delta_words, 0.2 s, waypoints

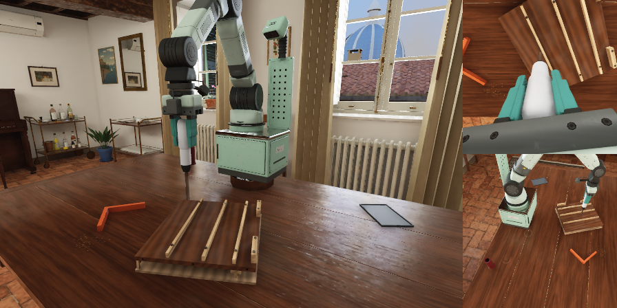R -126 131 660, 1 100 3, 91 0 -41, 34. Camera 406, 0 24 97, 100 1 0

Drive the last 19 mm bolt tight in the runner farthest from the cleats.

R left 7 down 1 near 49 ccw 2 close 34
